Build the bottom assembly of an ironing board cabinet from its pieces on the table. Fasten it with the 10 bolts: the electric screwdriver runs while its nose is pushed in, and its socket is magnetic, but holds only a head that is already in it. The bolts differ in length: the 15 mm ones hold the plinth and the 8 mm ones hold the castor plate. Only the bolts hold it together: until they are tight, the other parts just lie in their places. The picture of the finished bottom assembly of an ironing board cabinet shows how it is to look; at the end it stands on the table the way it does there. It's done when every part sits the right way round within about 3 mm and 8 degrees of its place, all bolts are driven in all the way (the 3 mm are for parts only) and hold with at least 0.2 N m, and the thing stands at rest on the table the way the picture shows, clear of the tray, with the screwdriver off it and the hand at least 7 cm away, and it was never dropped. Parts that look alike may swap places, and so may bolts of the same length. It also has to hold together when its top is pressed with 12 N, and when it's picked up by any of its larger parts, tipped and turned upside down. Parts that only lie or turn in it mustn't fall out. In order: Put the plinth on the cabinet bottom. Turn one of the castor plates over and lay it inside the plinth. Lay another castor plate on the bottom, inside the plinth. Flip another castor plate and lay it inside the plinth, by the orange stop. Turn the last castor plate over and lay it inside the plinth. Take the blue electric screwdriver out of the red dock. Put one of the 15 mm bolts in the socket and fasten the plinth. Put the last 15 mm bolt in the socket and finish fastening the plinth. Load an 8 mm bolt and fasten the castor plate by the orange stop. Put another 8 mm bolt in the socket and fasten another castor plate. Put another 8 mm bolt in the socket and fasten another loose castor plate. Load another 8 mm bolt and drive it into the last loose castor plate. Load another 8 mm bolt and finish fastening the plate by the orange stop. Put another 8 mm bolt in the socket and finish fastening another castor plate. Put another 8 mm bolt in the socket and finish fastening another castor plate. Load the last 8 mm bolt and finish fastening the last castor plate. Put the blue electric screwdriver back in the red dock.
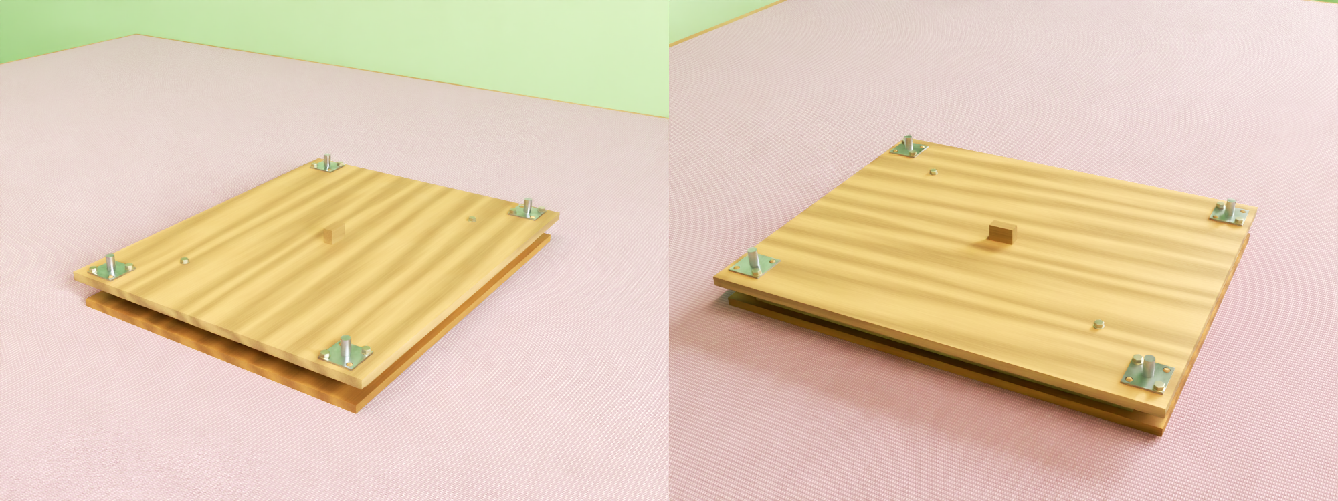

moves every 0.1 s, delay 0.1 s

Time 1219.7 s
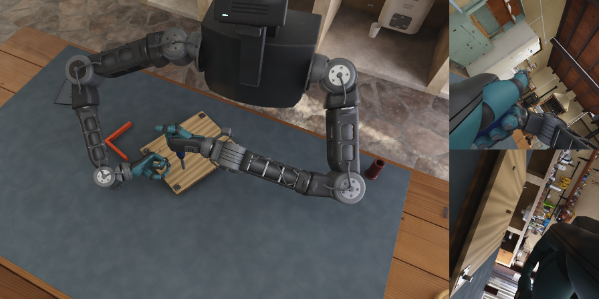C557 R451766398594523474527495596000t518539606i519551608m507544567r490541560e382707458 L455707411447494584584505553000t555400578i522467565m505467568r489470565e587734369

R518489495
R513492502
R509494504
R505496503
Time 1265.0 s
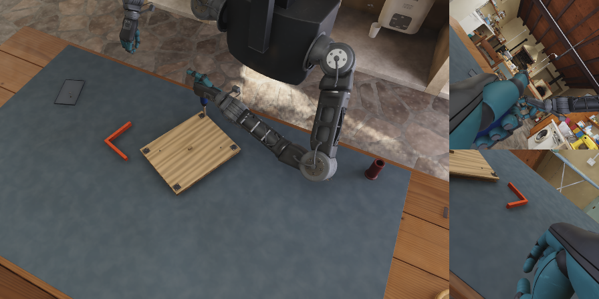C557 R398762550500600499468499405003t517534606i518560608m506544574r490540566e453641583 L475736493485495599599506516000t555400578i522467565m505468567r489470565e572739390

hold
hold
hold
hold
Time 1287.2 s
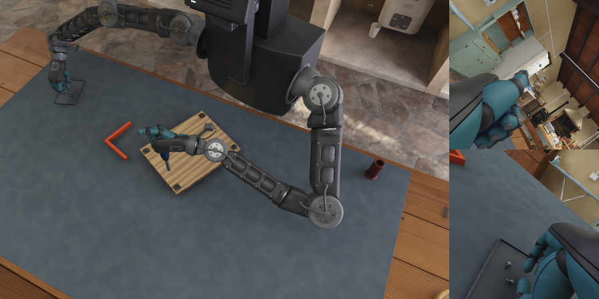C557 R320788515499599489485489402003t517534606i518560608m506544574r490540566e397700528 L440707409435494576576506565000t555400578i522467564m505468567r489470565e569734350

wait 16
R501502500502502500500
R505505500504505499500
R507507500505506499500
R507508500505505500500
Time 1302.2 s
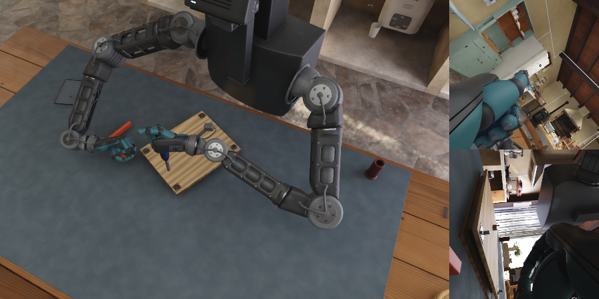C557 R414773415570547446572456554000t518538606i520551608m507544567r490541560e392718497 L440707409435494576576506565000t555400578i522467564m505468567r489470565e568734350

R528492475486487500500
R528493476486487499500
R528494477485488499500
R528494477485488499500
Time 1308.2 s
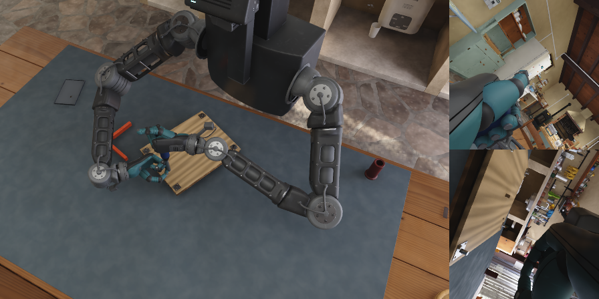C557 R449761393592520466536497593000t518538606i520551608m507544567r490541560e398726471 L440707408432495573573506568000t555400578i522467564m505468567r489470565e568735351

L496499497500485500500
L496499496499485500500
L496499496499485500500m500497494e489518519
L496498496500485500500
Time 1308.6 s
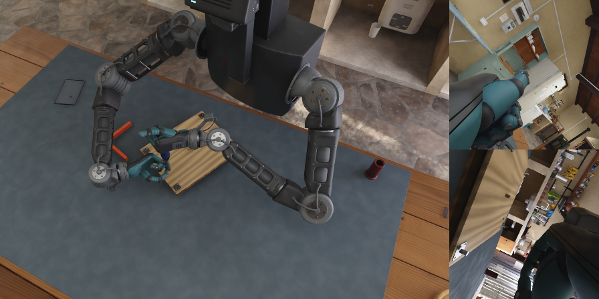C557 R449761393592520466536497593000t518538606i520551608m507544567r490541560e398726471 L438707406419494558557506582000t555400578i522467564m505468567r489470564e565745359

L495499495500487500500
L494501493500490500500
L493502492500493499500r500498496e492504506
L494502492
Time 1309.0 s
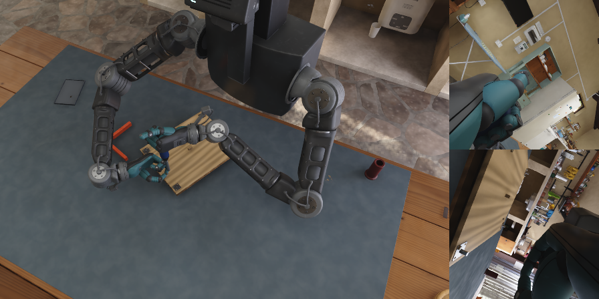C557 R449761393592520466536497593000t518538606i520551608m507544567r490541560e398726471 L436707403409493542542507591000t555400578i522467564m505468566r489470564e561751367

L495501494
hold
hold
hold
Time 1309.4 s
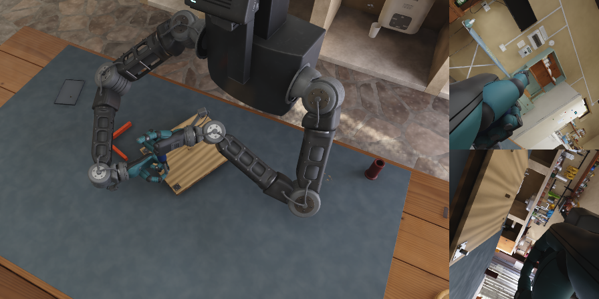C557 R449761393592520466536497593000t518538606i520551608m507544567r490541560e398726471 L434707401408494539539506592000t555400578i522467564m505468566r489470564e560751367

L500500500
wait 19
Rt499502500
hold
hold
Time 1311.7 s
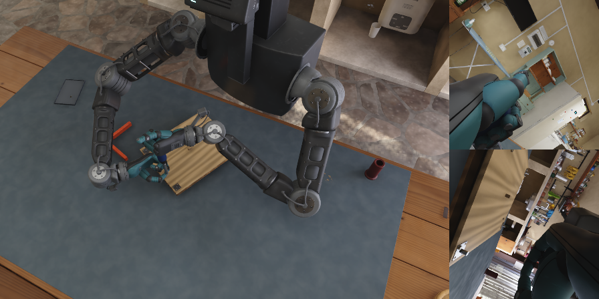C557 R449761393592520466536497593000t518538606i520551608m507544567r490541560e398726471 L434708401408494539539506592000t555400578i522467564m505468566r489470564e560751367

hold
Rt500501499
hold
hold
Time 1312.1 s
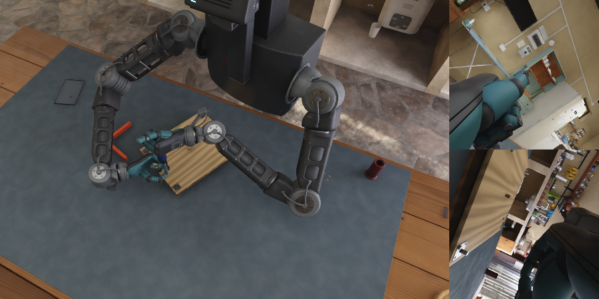C557 R449761393592520466536497593000t517538606i520551608m507544567r490541560e398726471 L434708401408494539539506592000t555400578i522467564m505468566r489470564e560751367

hold
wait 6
Rt501502500
L499499499
L498499498
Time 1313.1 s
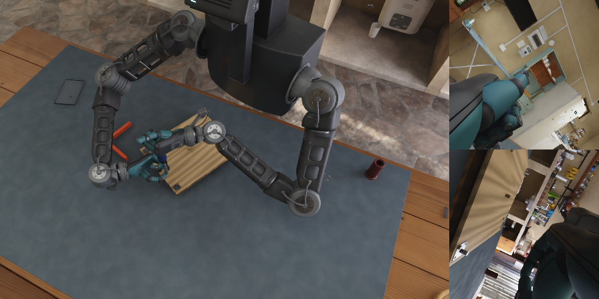C557 R449761393592520466536497593000t518538606i520551608m507544567r490541560e398726471 L434708401408494539539506592000t555400578i522467564m505468566r489470564e560751367

hold
hold
hold
hold
hold
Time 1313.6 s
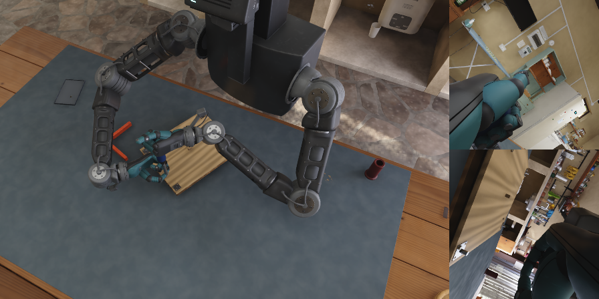C557 R449761393592520466536497593000t518538606i520551608m507544567r490541560e398726471 L433707400408494539539506592000t555400578i522467564m505468566r489470564e559751367

hold
hold
hold
hold
hold
hold
hold
hold
hold
hold
hold
hold
hold
hold
hold
hold
hold
hold
hold
hold
hold
hold
Rt500502499
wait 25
Le499497495
Le498488485
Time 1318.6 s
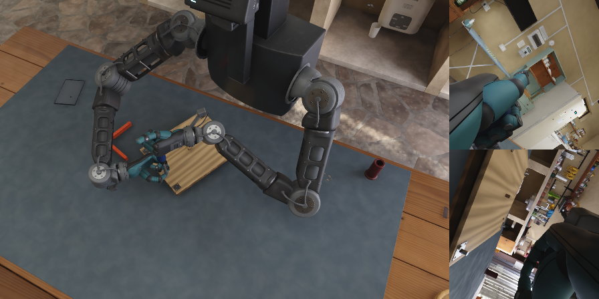C557 R449761393592520466536497593000t518538606i520551608m507544567r490541560e398726471 L433707400408494539539506592000t555400578i522467564m505468566r489470564e559751367

Le496480477
Le495475474
Le494474475
Le494472476
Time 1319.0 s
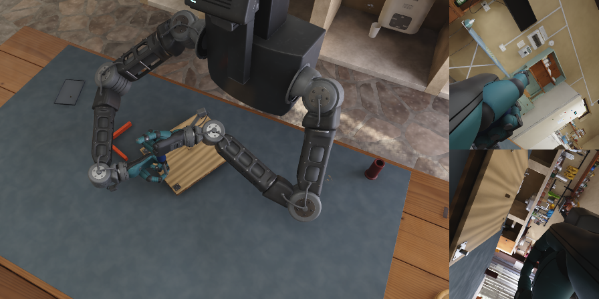C557 R449761393592520466536497593000t518538606i520551608m507544567r490541560e398726471 L433707400408494539539506592000t555400578i522467564m505468566r489470564e558744360

Le493471477
Le495477483
hold
hold
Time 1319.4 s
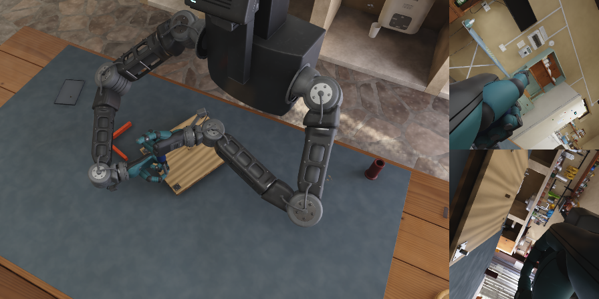C557 R449761393592520466536497593000t518538606i520551608m507544567r490541560e398726471 L433707400408493539539506592000t555400578i522467564m505468566r489470564e556734352

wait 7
L500500500
hold
L500501500
hold
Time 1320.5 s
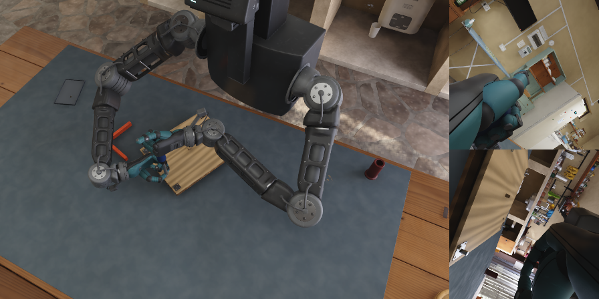C557 R449761393592520466536497593000t518538606i520551608m507544567r490541560e398726470 L433707400408494539539506592000t555400578i522467564m505468566r489470564e556734351

hold
L499500499
L499501499
L500501500
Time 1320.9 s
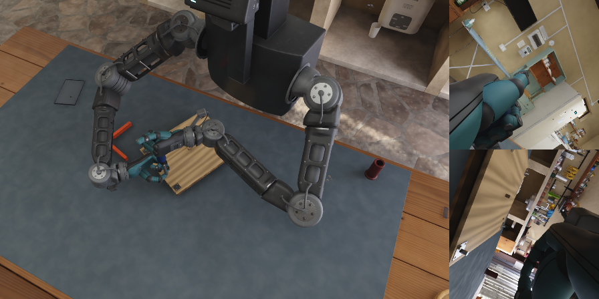C557 R449761393592520466536497593000t518538606i520551608m507544567r490541560e398726471 L433708400408494539539506592000t555400578i522467564m505468566r489470564e556734351

hold
hold
L500500500
hold
L500501500
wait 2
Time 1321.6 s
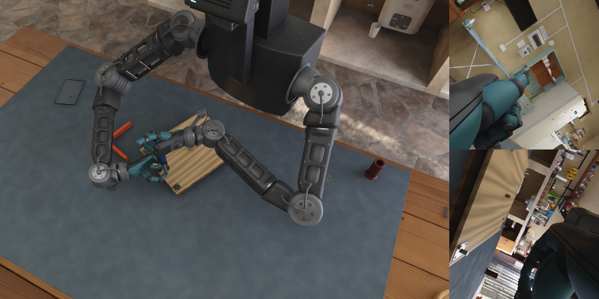C557 R449761393592520466536497593000t518538606i520551608m507544567r490541560e398726471 L433708400408494539539506592000t555400578i522467564m505468566r489470564e556734352

L500500499
hold
L500501499
L500501500
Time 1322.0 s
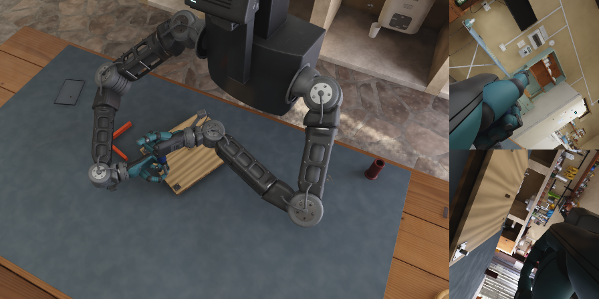C557 R449761393592520466536497593000t518538606i520551608m507544567r490541560e398726470 L433709400408494539539506592000t555400578i522467564m505468566r489470564e556734352

hold
L500500501
hold
L499500501
Le519620664
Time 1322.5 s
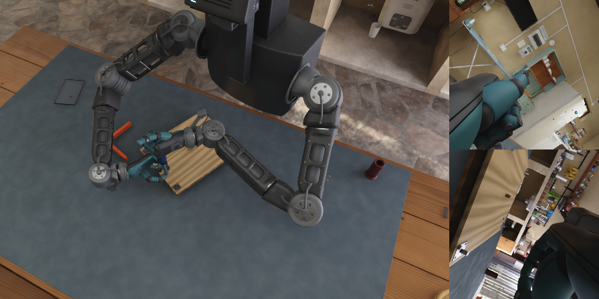C557 R449761393592520466536497593000t518538606i520551608m507544567r490541560e398726470 L433709400408494539539506592000t555400578i522467564m505468566r489470564e556735352

L499500500
R499500503 L502500491r500499496
Rt500502499i500498499
L506504477
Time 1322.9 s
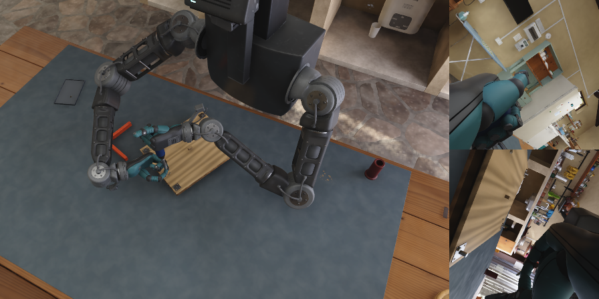C557 R449761394592520466536497593000t518539606i520550607m507544567r490541560e398726471 L432708404410495543542506590000t555400578i522468564m505468566r489470564e558757377

L503499490
hold
Rt500502499
hold
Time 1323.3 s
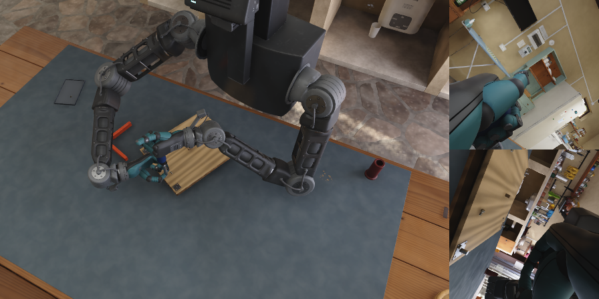C557 R449761393592520466536497593000t518539606i520550607m507544567r490541560e398726471 L433708400408494539539506592000t555400578i522468564m505468566r489471563e561764392

L501501501
R500500499
hold
L500500500
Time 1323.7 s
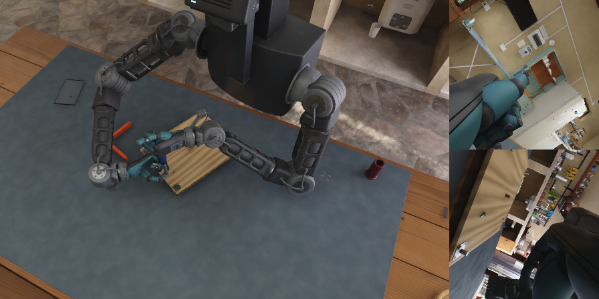C557 R449761393592520466536497593000t518539606i520550607m507544567r490541560e398726471 L433708400408494539539506592000t555400578i522468564m505468566r489471563e561765393

hold
hold
hold
hold
Le495512562
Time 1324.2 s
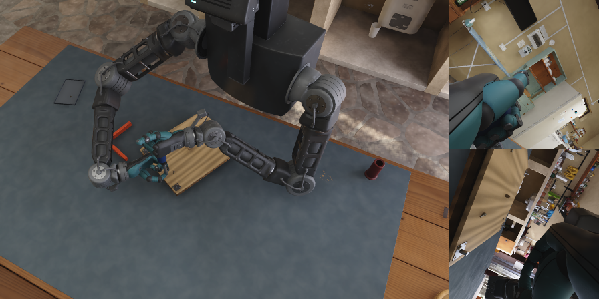C557 R449761393592520466536497593000t518539606i520550607m507544567r490541560e398726471 L433709400408494539539506592000t555400578i522468564m505468566r489471563e561765393

hold
hold
hold
hold
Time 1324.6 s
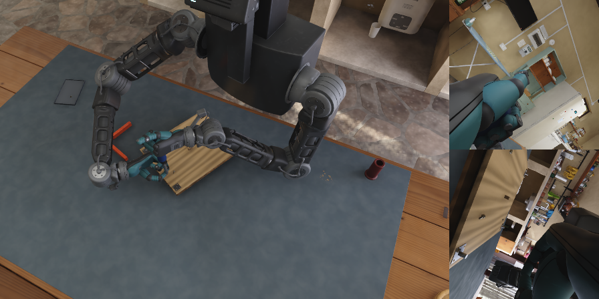C557 R449762395592520466536497593000t518539606i520550607m507544567r490541560e398726471 L433709401408494540539506592000t555400578i522468564m505468566r489471563e560768409

hold
L499498502
L499497500
L500495499
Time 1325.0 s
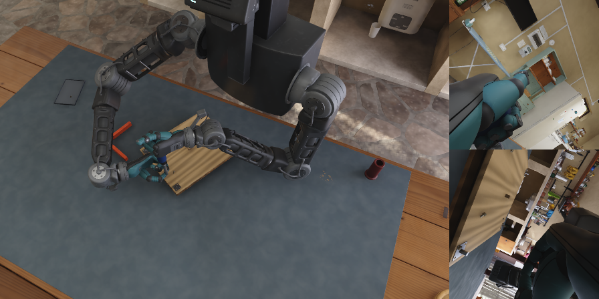C557 R449761394592520466536497593000t518539606i520550607m507544567r490541560e398726471 L433709400408494539539506592000t555400578i522468564m505468566r489471563e560767409

L500494499
L501493501
L502494503
L506496506
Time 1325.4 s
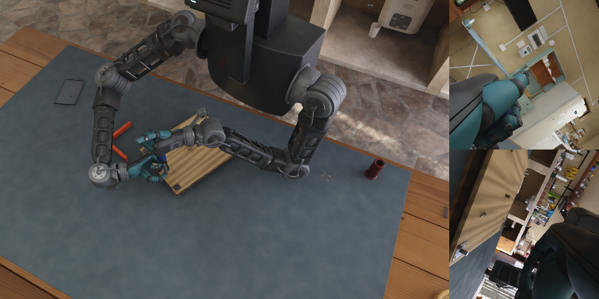C557 R449761393592520466536497593000t518539606i520550607m507544567r490541560e398726471 L433707400408494539539506592000t555400578i522468564m505468566r489471563e559767408

L509498508
L509500508
L507500507
hold
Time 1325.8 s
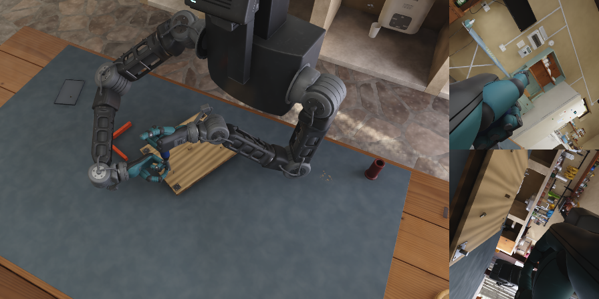C557 R449761393592520466536497593000t518539606i520550607m507544567r490541560e398726471 L436706403408494539539506592000t555400578i522468564m505468566r489471563e561768411

hold
hold
hold
hold
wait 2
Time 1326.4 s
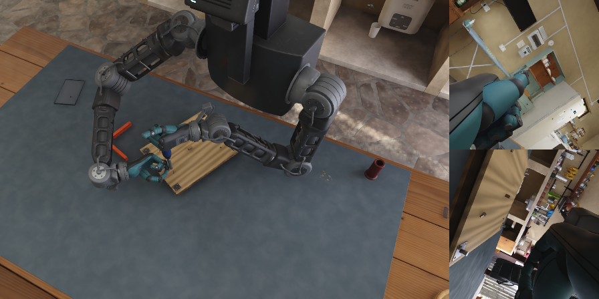C557 R449761393592520466536497593000t518539606i520550607m507544567r490541560e398726471 L437706404408494539539506592000t555400578i522468564m505468566r489471563e561768412

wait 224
L496499494494503500500e500498474
L491499485488507499500
L486499471488508500500m500497494
R500500498499500501500 L485499460493508501500e501480433
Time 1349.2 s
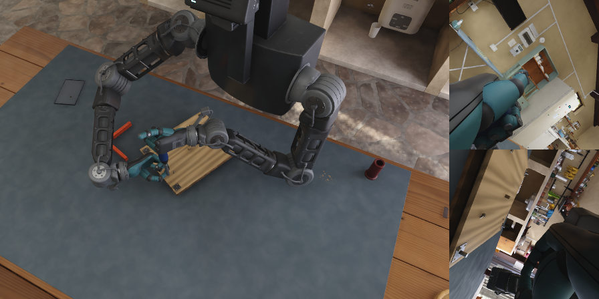C557 R449761394592520466536497593000t518539606i520550607m507544567r490541560e398726471 L435706400411498545545515588000t555400578i522468564m505468566r489471563e561767401

R501504501498498508500 L496502455500503501500
R504508503496495517500e493486499 L512503455506497501500
R506511504493492524500i500500499m500500501r500500501 L524503464509492500500
R505513506491489528500t499500500i499503500m500500502r500499504 L528502474508491499500
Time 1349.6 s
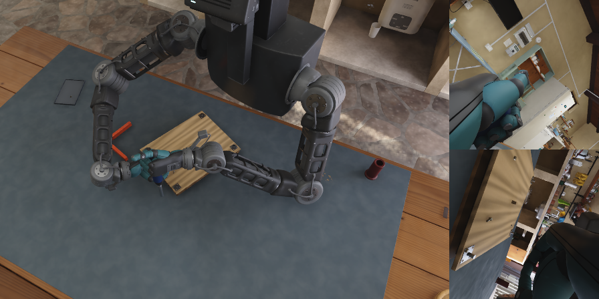C557 R450764394589533469531507595000t518539606i520550607m507544567r490541560e397723470 L435707382412495547546514588000t555400578i522468564m505469565r489471563e564761383

R503513507490487529500t500497501i499507501r500499505 L523500484506492498500e516505513
R503513506489485528500m500500502r500499505 L515499491504495498500
R504514507489483527500t500496501i499505501m500500502 L508499495502497499500
R504514509489481526500t500497500i499504500m500500502 L503500498
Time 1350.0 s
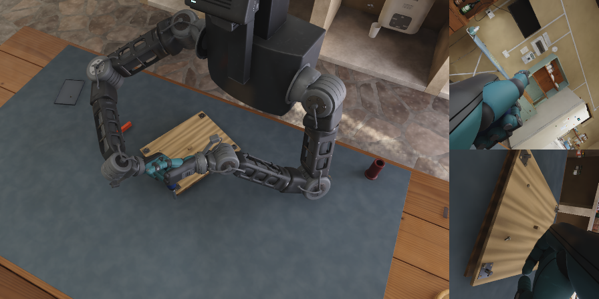C557 R451771397575562477505529596000t518537607i519556608m507544570r490540566e394717468 L444707376408493538537506593000t555400578i522468564m505469565r489471563e571763388

R503513511489480525500m499500502
R502511511489479524500t500498500i500502500m499500502
R501509511490477523500m500500502
R501509512491476522500m500500502
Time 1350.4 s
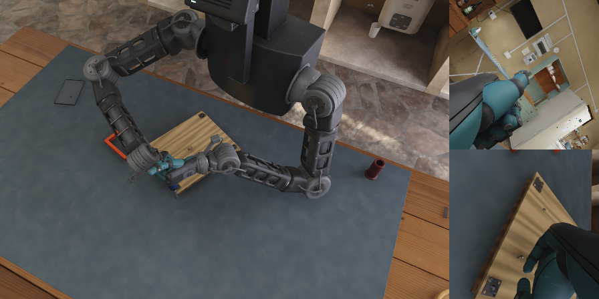C557 R452777402554583485466538586002t517534606i518560608m506544572r490540566e394713465 L444707375407493537537506593000t555400578i522468564m505469565r489471563e572764389

R500507513493475521500
R499506513494474521500
R499504512496474520500e505486480
R500503511497474520500e507474470
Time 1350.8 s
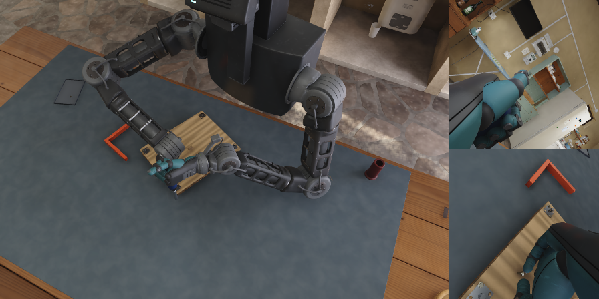C557 R451781407531595491427530562003t517534607i518560608m506544574r490540566e395710460 L444707375407493537537506593000t555400578i522468564m505469565r489471563e572764389

R499503510500474520500e512468463
R498503509502474520500e518468458
R499502507503479517500 Le499500500
R499502505503486513500
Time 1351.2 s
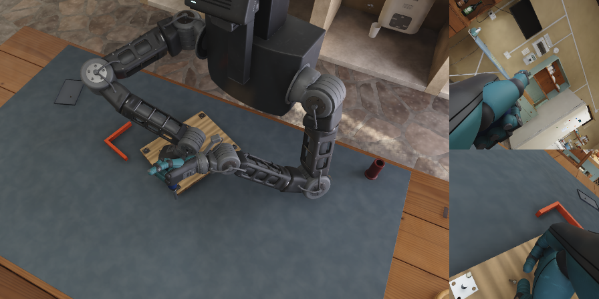C557 R449782412505600498405506530003t517534607i518560608m506544574r490540566e399698446 L444707375407493537536506593000t555400578i522468564m505469565r489471563e572764389

R500500503502493507500
R500502501501497503500
hold
hold
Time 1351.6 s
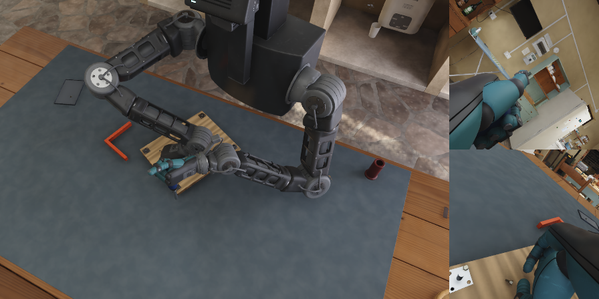C557 R449782413496600501402496520003t517534607i518560608m506544574r490540566e403696439 L444707375407493537536506593000t555400578i522468564m505469565r489471563e572764390

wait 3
Le501498496
Le505493483
Le509487470
L500499499e511482463
